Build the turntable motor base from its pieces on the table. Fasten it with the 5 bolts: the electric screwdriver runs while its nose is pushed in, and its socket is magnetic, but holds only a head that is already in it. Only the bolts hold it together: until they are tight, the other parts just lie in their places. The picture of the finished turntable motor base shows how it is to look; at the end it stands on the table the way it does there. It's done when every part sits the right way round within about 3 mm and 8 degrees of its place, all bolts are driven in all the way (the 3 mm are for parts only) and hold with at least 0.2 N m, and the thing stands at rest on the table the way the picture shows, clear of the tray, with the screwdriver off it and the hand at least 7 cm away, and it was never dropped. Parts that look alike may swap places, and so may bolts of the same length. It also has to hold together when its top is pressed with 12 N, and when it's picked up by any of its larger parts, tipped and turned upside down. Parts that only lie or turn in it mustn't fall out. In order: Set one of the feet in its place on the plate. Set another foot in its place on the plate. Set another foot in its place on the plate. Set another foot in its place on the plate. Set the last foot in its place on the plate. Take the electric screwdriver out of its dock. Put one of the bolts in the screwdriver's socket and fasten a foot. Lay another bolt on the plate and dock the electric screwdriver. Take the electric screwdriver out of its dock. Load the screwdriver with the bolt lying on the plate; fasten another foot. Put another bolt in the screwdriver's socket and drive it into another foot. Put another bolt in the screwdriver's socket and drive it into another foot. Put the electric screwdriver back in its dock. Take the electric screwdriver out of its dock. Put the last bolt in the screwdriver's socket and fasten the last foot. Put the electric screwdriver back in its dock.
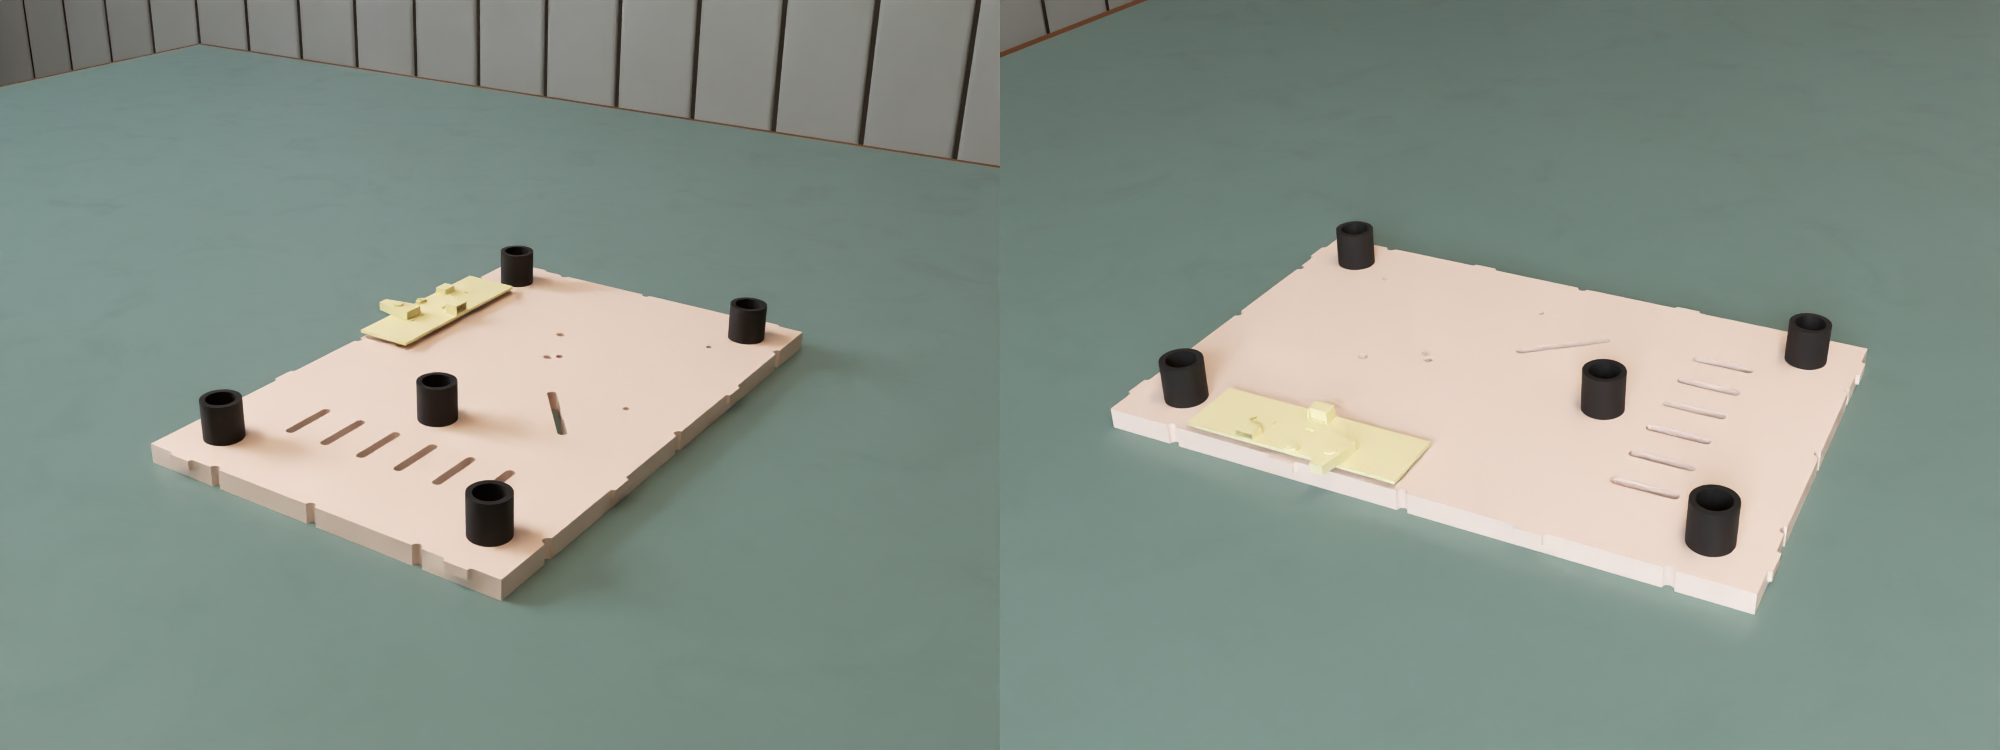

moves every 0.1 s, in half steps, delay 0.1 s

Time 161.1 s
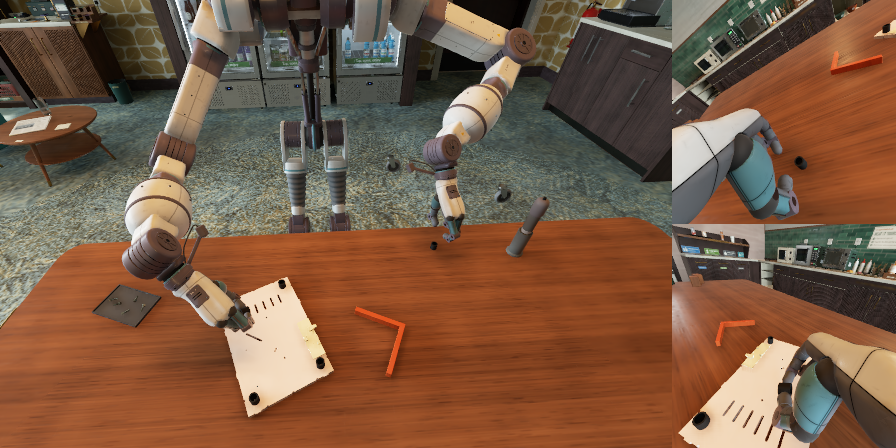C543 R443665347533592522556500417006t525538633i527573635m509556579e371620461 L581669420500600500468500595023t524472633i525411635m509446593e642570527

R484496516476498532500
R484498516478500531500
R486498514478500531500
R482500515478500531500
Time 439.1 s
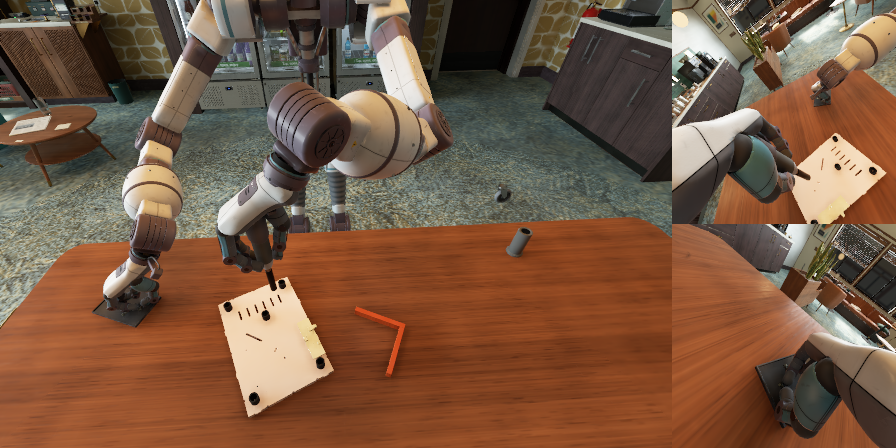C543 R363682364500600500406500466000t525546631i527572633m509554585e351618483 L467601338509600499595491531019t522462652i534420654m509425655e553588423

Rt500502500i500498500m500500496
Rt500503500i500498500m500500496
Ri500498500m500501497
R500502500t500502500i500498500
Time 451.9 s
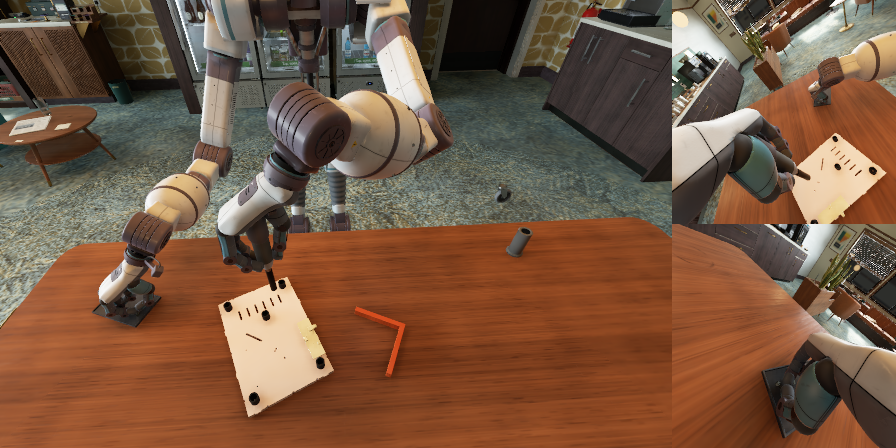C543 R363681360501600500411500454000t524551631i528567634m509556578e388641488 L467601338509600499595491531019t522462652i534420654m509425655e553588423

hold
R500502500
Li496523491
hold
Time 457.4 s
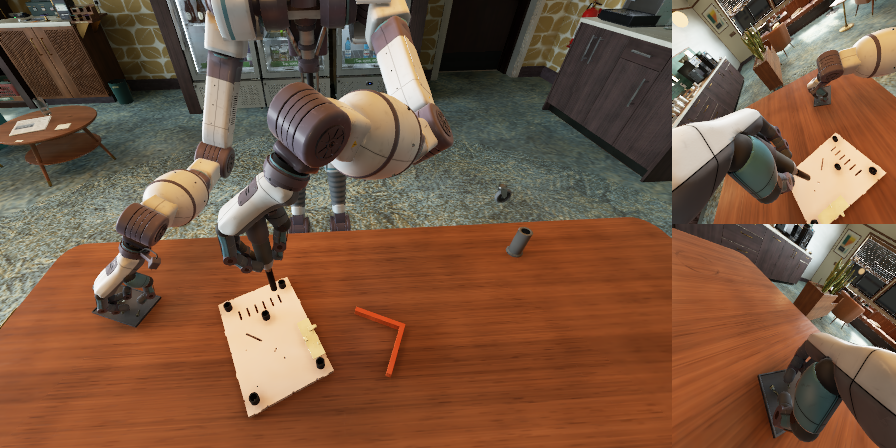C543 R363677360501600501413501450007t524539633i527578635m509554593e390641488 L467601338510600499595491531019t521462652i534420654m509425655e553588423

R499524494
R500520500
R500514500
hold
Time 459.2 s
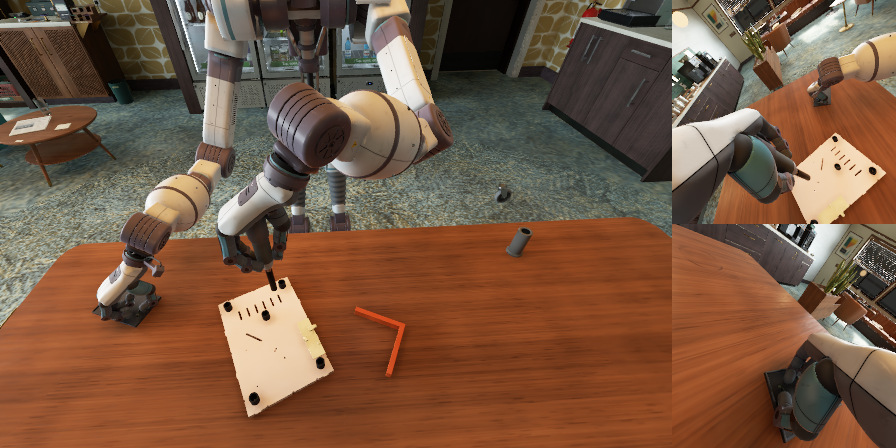C543 R363682359500600499414500449005t524540633i526577635m509554593e390641488 L467601338509600499595491531019t521462652i534420654m509425655e552588423

Rt500503498i500497499
Rt500503498i500497499m500500496
Rt500503499i500497499m500500496
R500500500m500500496
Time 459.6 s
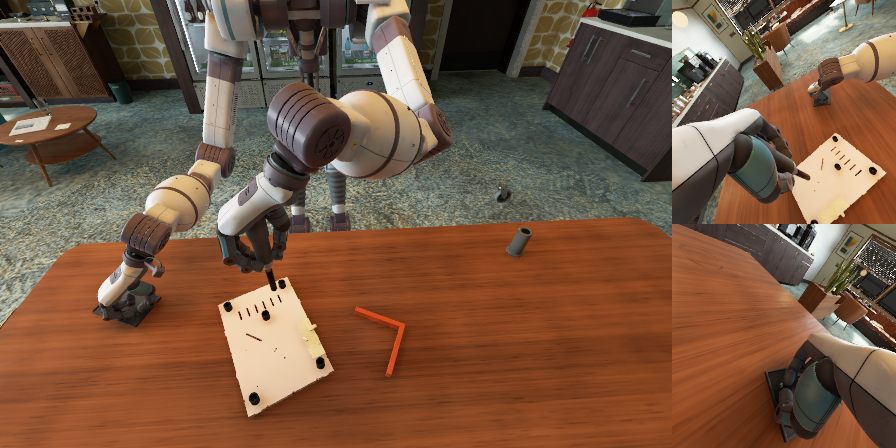C543 R363682359501600500414500449000t524544631i527572633m509554588e391641488 L467601338509600499595491531019t521462652i534420654m509425655e553588423

R500502500t500501501i500499501m500500496
Rt500502500i500498500m500500496
Rt500503500i500498500m500500496
Ri500497500m500500497
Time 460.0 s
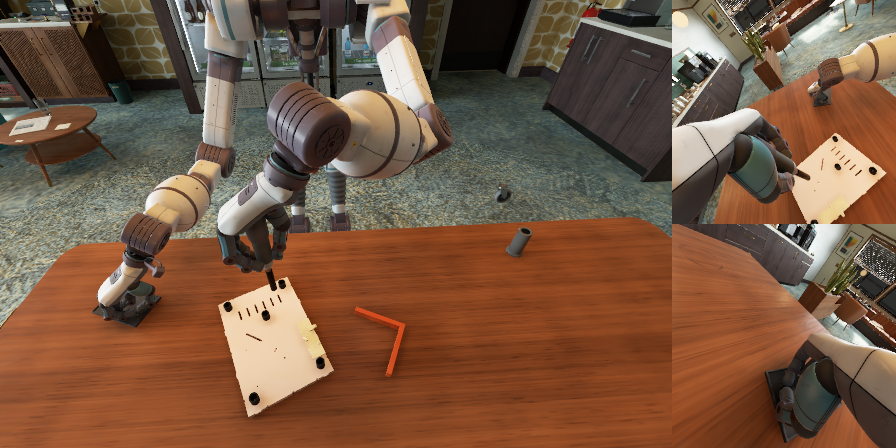C543 R363682359500600500414500449000t524547631i528569633m509554583e391641488 L467601338509600499595491531019t521462652i534420654m509425655e553588423

R500502500t500503500m500501497
Ri500498500
Rm500502498
Rt501503499
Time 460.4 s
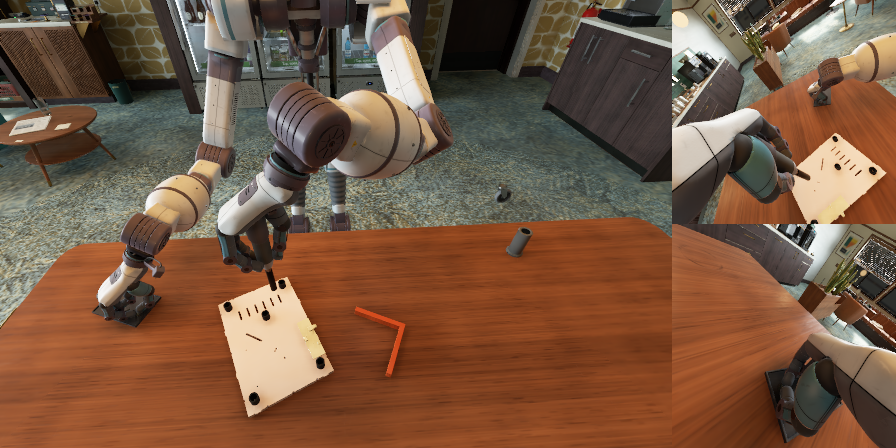C543 R363682359500600499414500449000t524548632i528568634m509554579e391641488 L467601338509600499595491531019t521462652i534420654m509425655e553588423

Ri501497499
hold
hold
Rt500504499i500497499
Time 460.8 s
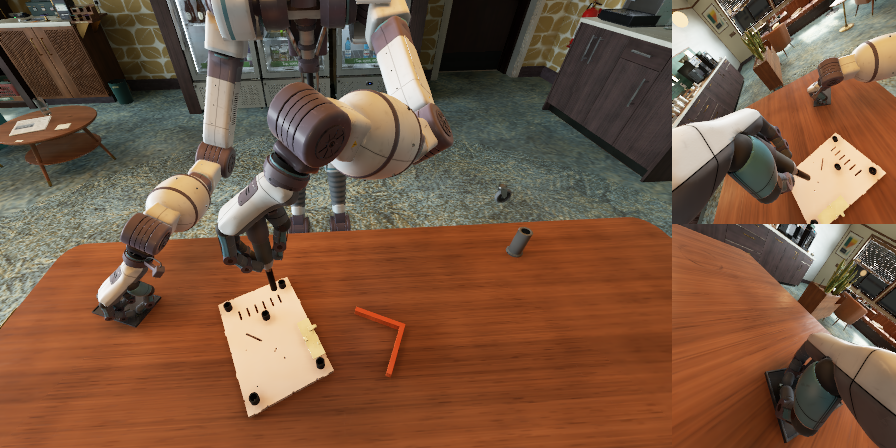C543 R363682359500600499414500449000t525548632i528568634m509556578e391641488 L467601338509600499595491531019t521462652i534420654m509425655e553588423

hold
hold
hold
Ri501496499e611522486
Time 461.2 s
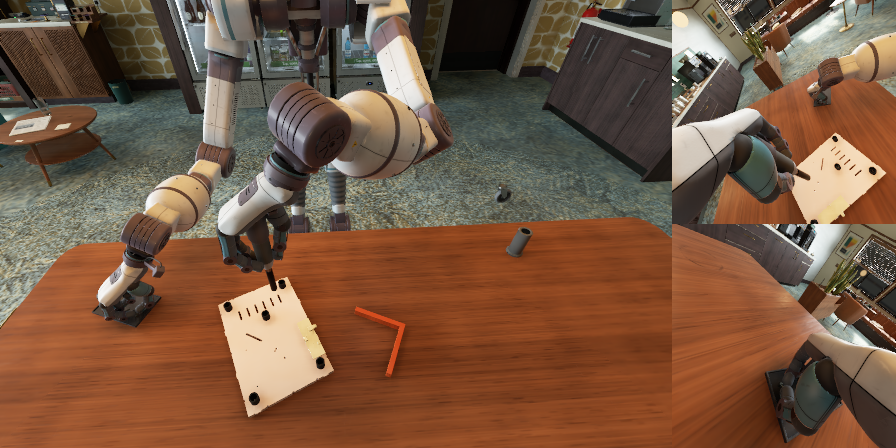C543 R363682359500600499414500449000t524549632i528568634m509556578e391641488 L467601338509600499595491531019t521462652i534420654m509425655e553588423

hold
R507502503
R498496502t501501500i500498500m500500501e496500501
R498490502i500498499m500499503e476496503
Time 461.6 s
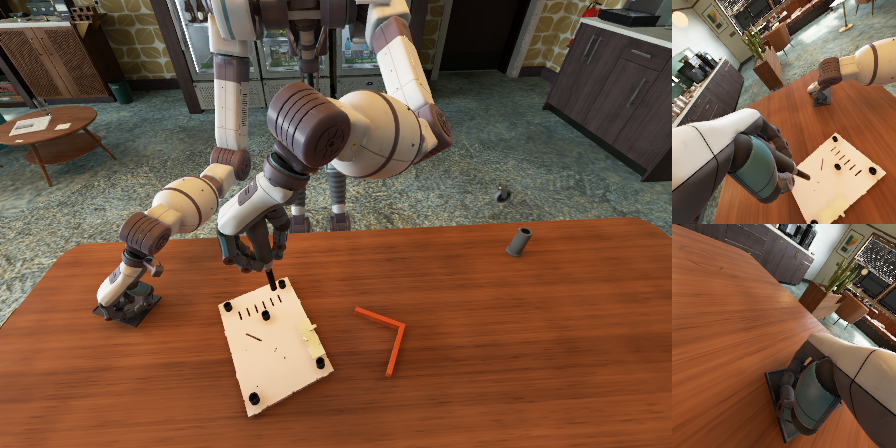C543 R363682359501600499414500449000t524550632i528567635m509556578e404644486 L468601338509600499595491531019t521462652i534420654m509425655e553588423

R496486501m500499504e470494502
R498486500t500503499i500497499e474494502
R502494502i500498499
Rm500500501
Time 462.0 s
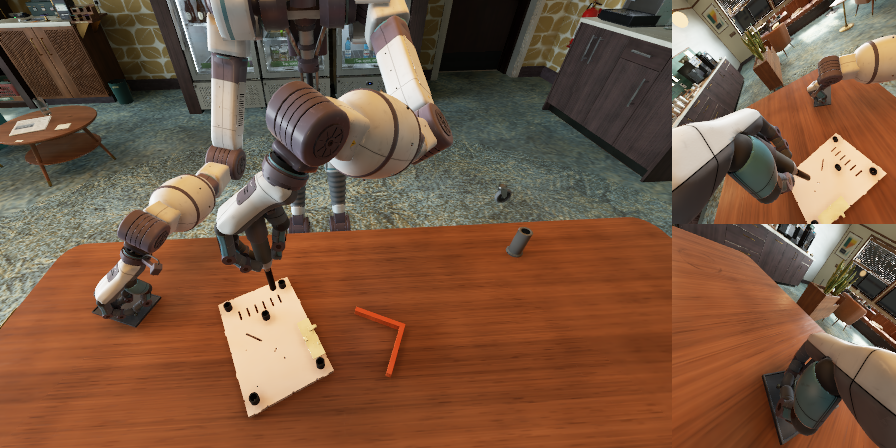C543 R363679359500600500414500449000t525549632i528567635m509555582e399643487 L467601338510600499595491531019t521462652i534420654m509425655e552588423

Ri501497498
Rt501504499i501496498m500500499
Rt501504498
Ri501495497m500501497
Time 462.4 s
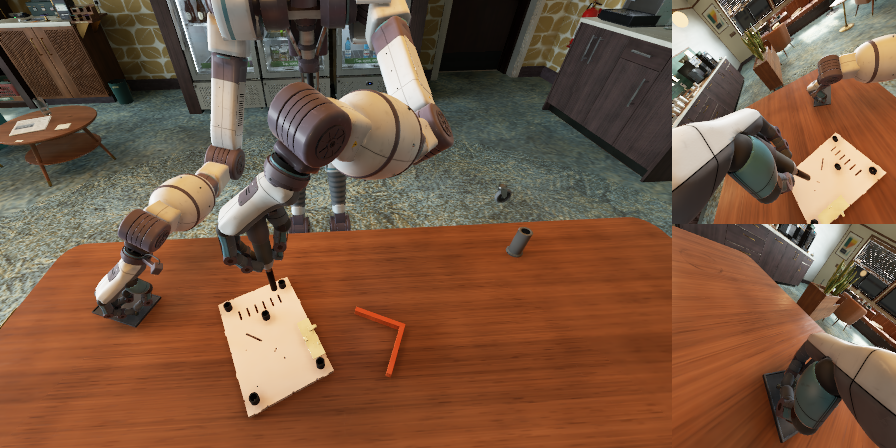C543 R363679359500600500414500449000t525550633i528567635m509555582e399643487 L467601338509600499595491531019t521462652i534420654m509425655e553588423

hold
Rm500501498 Lt505469488
hold
Rm500500499
hold
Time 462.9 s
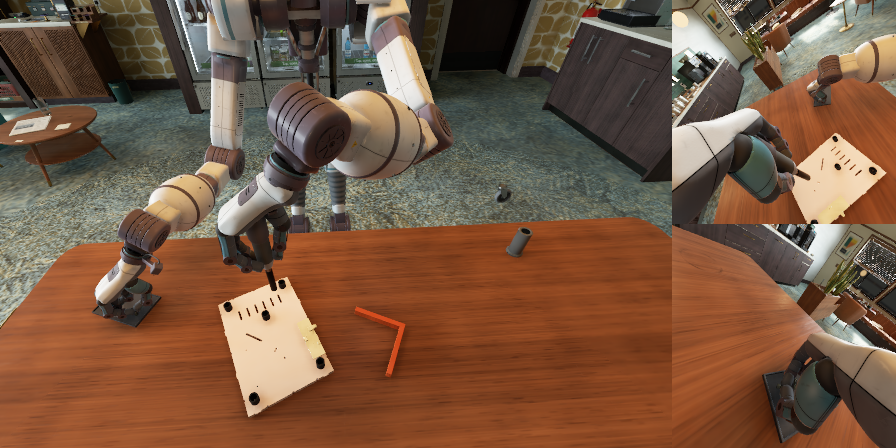C543 R363679359500600500414500449000t525550633i528567635m509556579e399643487 L467601338509600499595491531019t521462652i534420654m509425655e553588423

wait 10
R500498500
R500486500t501507497i501492496
R500468500t501508496i501492495
R504442499498500498500
R510422499497498494500
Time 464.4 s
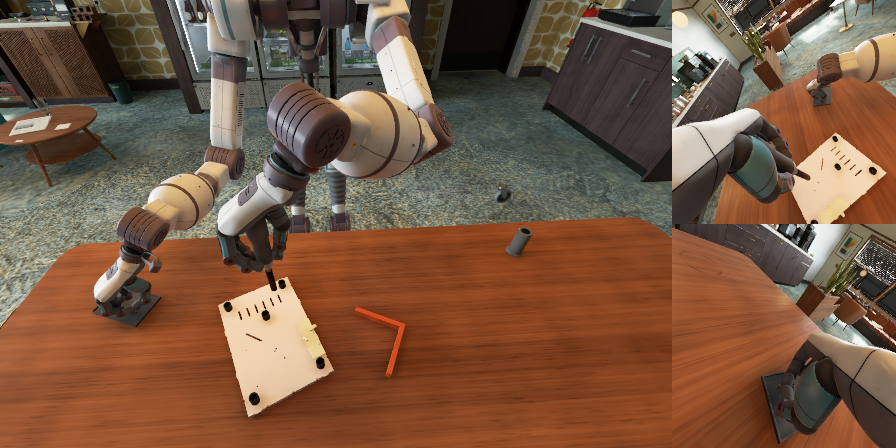C543 R363677359500600499414500449000t524550633i528567635m509556579e399643486 L467601338509600499595491531019t521462652i534420654m509425655e553588423

R528426498490496487500e499498496
R548448497483494478500e484502516
R563474499478494473500e490508532
R566484496475492469500e495510537
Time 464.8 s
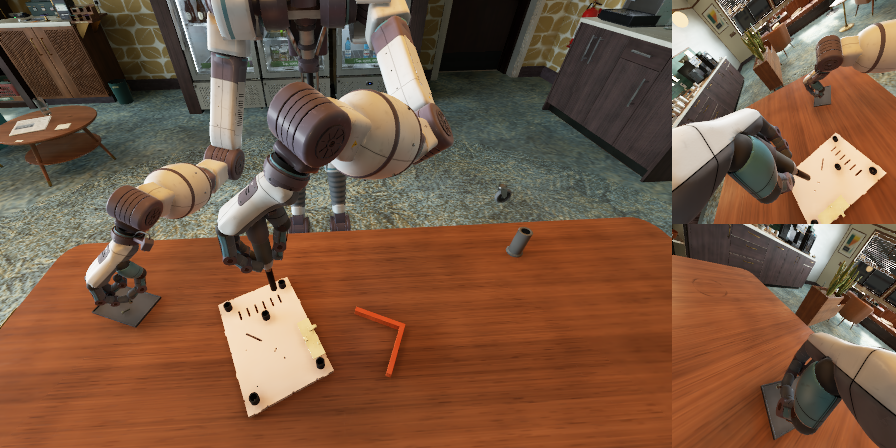C543 R370662358511599490416504447000t524550633i528567635m509556579e397643488 L467601338509600499595491531019t521462652i534420654m509425655e553588423

R570486496473492468500e492508542
R568488496473492470500e498510543
R568492496475492469500i502492495e492508544
R568492496475492467500e488506542
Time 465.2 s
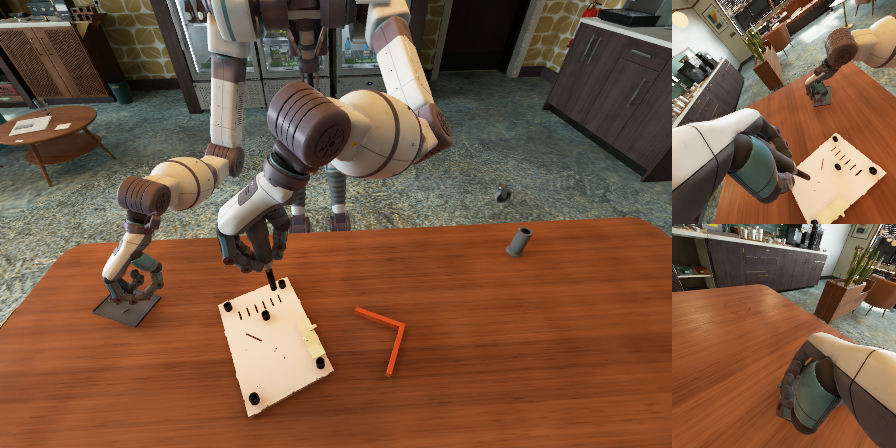C543 R383660356528593476419510442000t524550633i528567635m509556579e397645495 L467601338509600499595491531019t521462652i534420654m509425655e553588423

R568490494473492468500
R566492496473492468500e508510543
R568492494473492468500e492504542
R568494494473492470500e492504540
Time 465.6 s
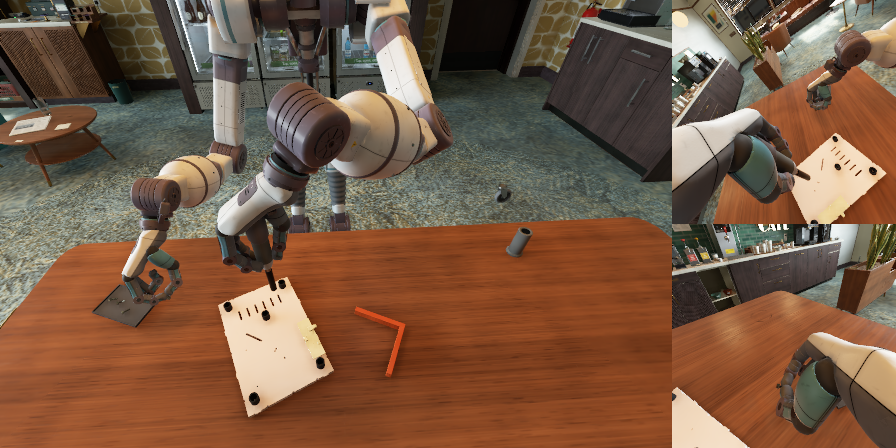C543 R399657354550577462426516434000t525550633i528567635m509556579e396646504 L467601338509600499595491531019t521462652i534420654m509425655e552588423

R570496494473492468500e507506537
R570498496473492468500e493502535
R570494492473492468500e486500530
R568494492473492470500
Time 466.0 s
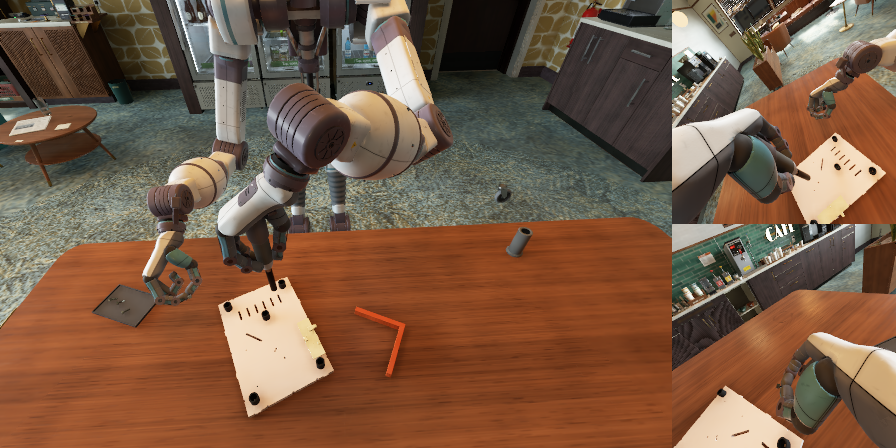C543 R414654352567557453433517427000t525550633i528567635m509556579e395647511 L467601338509600499595491531019t521462652i534420654m509425655e553588423

R570496494473492470500
R570494494473492468500
R572494494473492468500
R570496492473494468500
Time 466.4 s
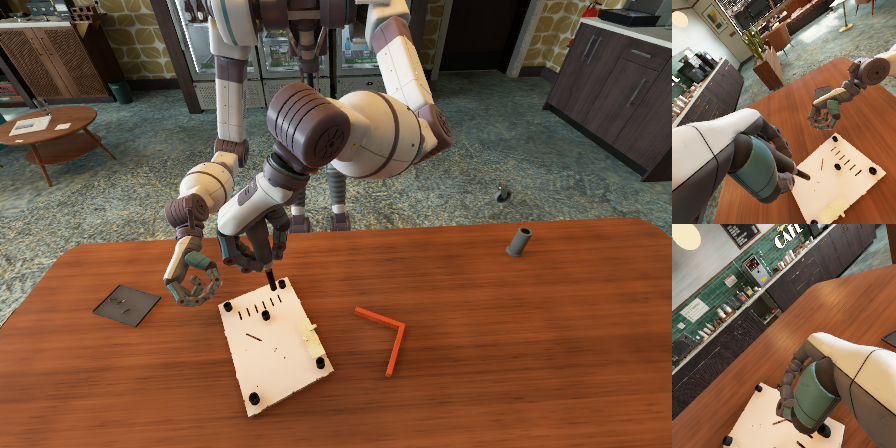C543 R427652351578537449440517421000t525550633i528567635m509556579e397647513 L467601338509600499595491531019t521462652i534420654m509425655e553588423

R572496492473492470500t501507497e460488490
R572494492473492470500
R563494491478494471500
R553500492482496476500
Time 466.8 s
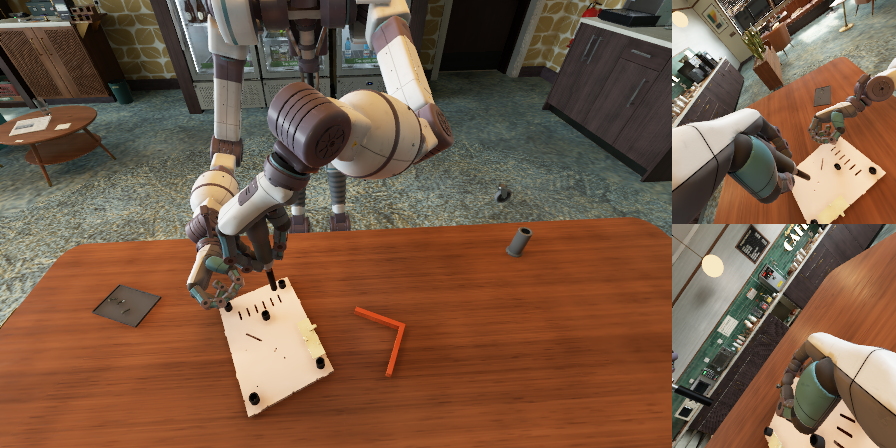C543 R444649348586507449449512415000t524551633i528567635m509556579e386644509 L467601338509600499595491531019t521462652i534420654m509425655e553588423

R541502492485496480500e357426404
R541498492485496482500
R555490490483494480500
R569474486483492480500
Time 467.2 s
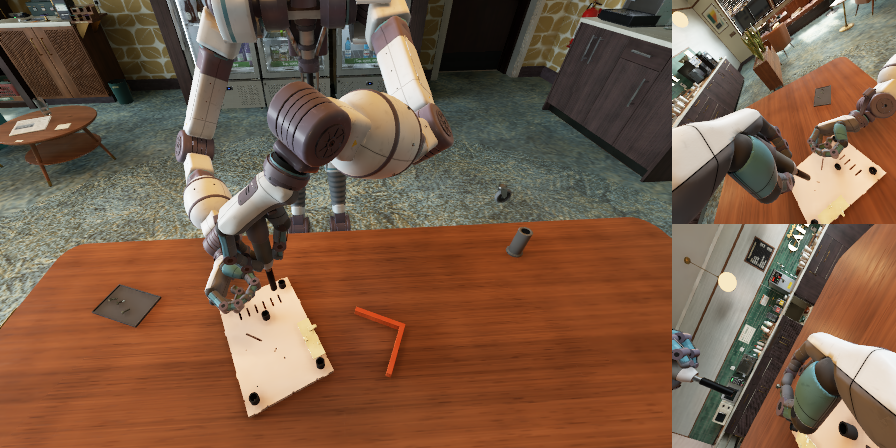C543 R451648347587491451452510413000t524551633i528567635m509556579e368634496 L467601338510600499595491531019t521462652i534420654m509425655e553588423

R564460481488494488500
R550462483
R532470487
R515478492
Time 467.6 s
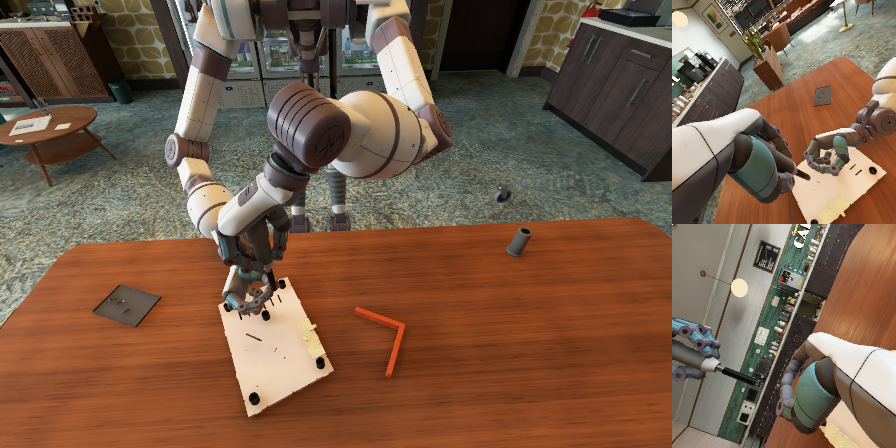C543 R464641343587479455455507411000t524551633i528567635m509556579e370632484 L467601338510600499595491531019t521462652i534420654m509425655e553588423

R506490497
hold
hold
hold
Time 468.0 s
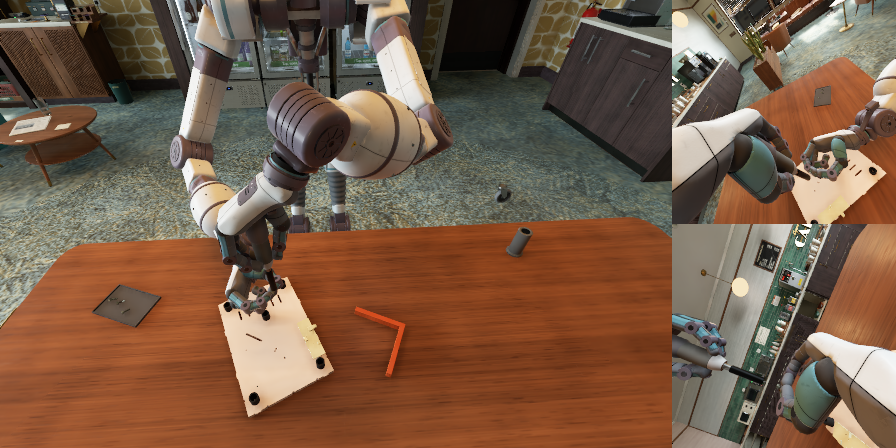C543 R466639342587479455455507411000t524551633i528567635m509556579e373633484 L467601338509600499595491531019t521462652i534420654m509425655e553588423

hold
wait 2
Rt502507497
hold
hold
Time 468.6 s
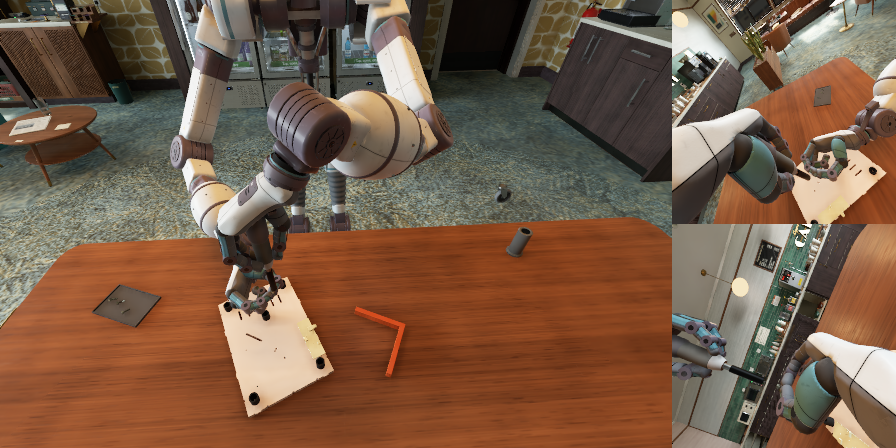C543 R466639342587479455455507411000t524551633i528567635m509556579e373633484 L467601338509600499595491531019t521462652i534420654m509425655e553588423

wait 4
L498498502
L495504509498500500500
L492512517496500501500
L493518521494500501500
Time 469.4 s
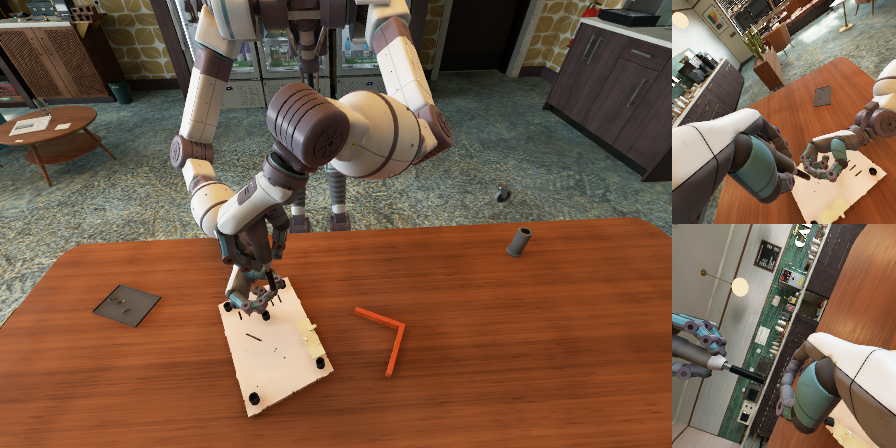C543 R466639342587479455455507411000t525551633i528567635m509556579e373633484 L467602339509600498595492531019t521462652i534420654m509425655e553589424

L493516519494500501500
R500498500 L496514513
R500498500 L497510507
hold
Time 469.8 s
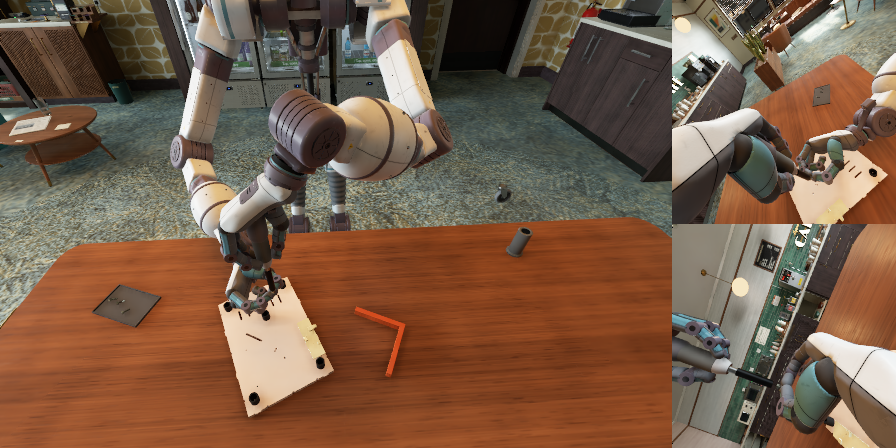C543 R466639342587479455455507411000t525551633i528567635m509556579e373633484 L466606342509599495595493531019t521462652i534420654m509425655e555593427

hold
L500498500
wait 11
Li497522491
L498498498
L497500496
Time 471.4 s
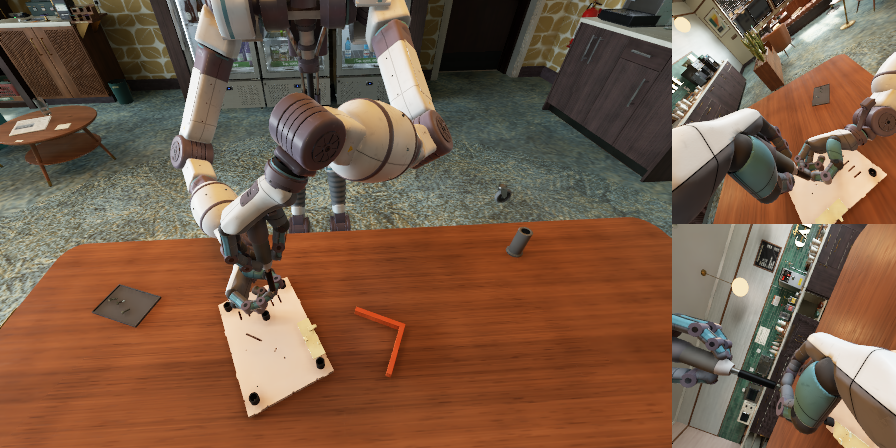C543 R466639342587479455455507411000t525551633i528567635m509556579e373633484 L465606342509600495595493531019t522462652i534420654m509425655e554594427

L497502496i497522492
hold
L500502502
L500502502
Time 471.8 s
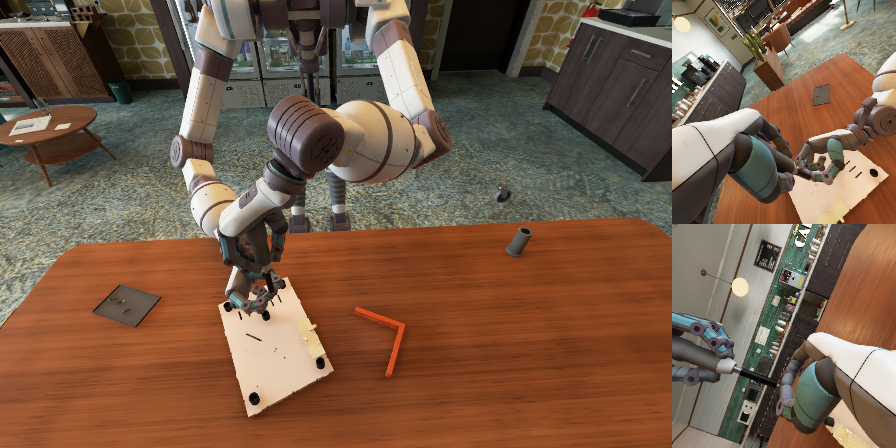C543 R466639342587479455455507411000t525551633i528567635m509556579e373633484 L465607342509600496595493531018t522462652i535420654m509425655e554594427

L500504502m499509496
L500496500
hold
Lm500508497
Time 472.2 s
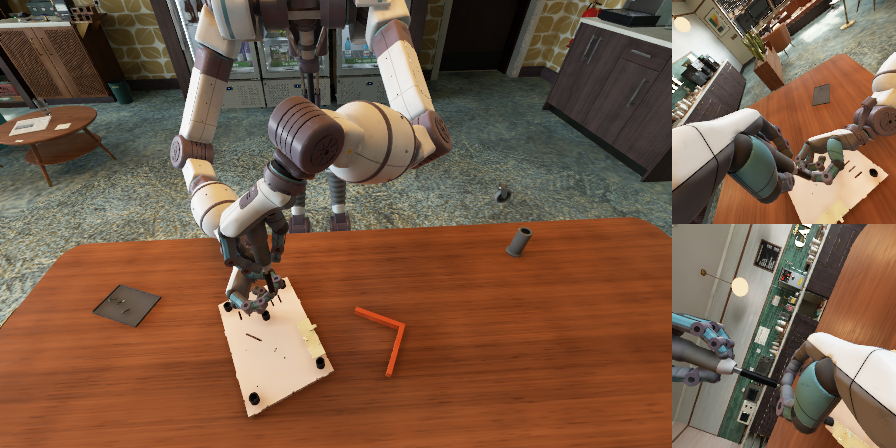C543 R466639342587479455455507411000t525551633i528567635m509556579e373633484 L465607342509600496595493531018t522462652i535420654m508425655e554594427

hold
hold
hold
hold
hold
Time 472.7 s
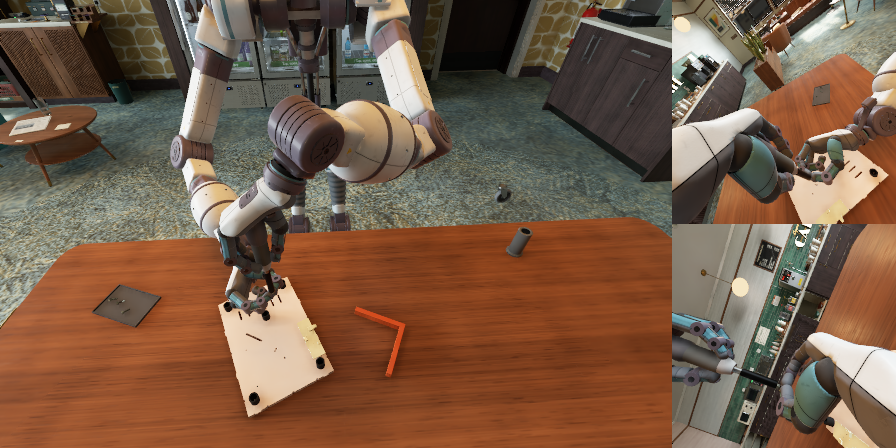C543 R466639342587479455455507411000t525551633i528567635m509556579e373633484 L465607342509600495595493531018t522462652i535420654m509425655e554594427

Ri501491495 Li495522492
L500500500
L500500500500492500500
L500502502500478500500t505469488
R500498500 L500500502500468500500
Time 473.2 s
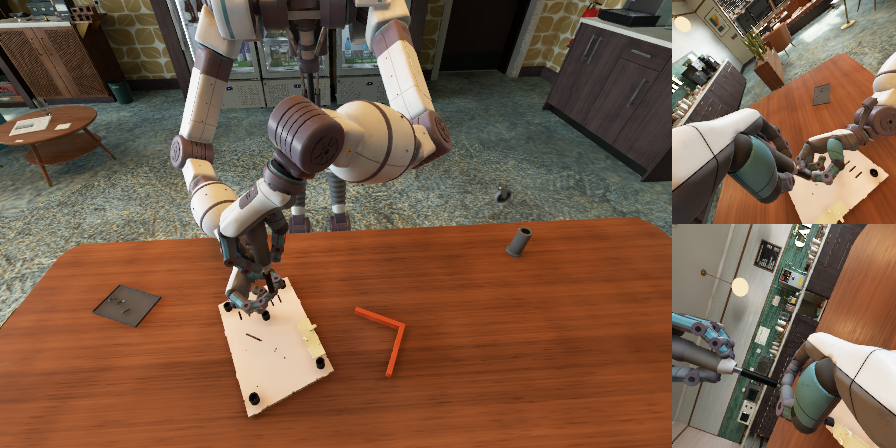C543 R466639342587479455455507411000t525550633i528566635m509556579e373633484 L465607342509600496594493533018t522462652i534420654m508425655e554594427

Ri501492495 L498500502500462500500
Rt502505498i501494496 L498498500500460500500
Rt502503498i501495497m500500501 L498500500500460498500
Ri501496497m500499502 L500500500498462498500
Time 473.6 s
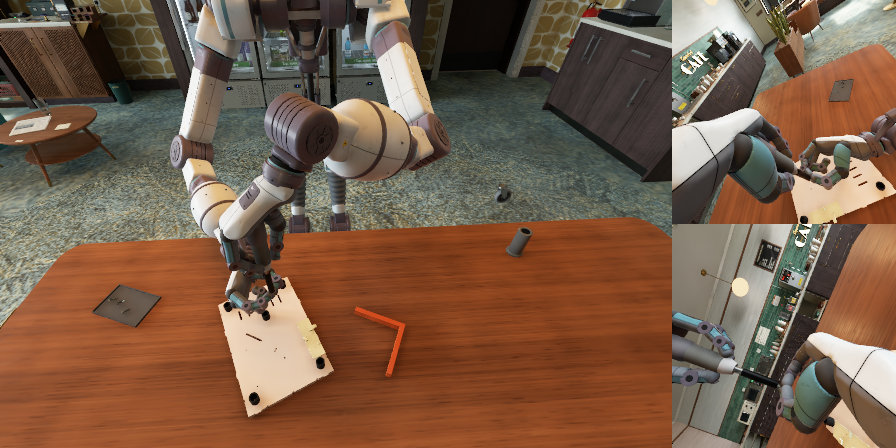C543 R466639342587479455456507411000t525550633i528566635m509556579e373633484 L465607342510600499583493555018t522462652i534420654m508425655e554597429

Rt501502499i501497498m500499503 L500500502498462500500
Rt500502499m500499504 L500500502500460500500
Rm500500504 L500498500500460500500
L500498500500460498500e494500499
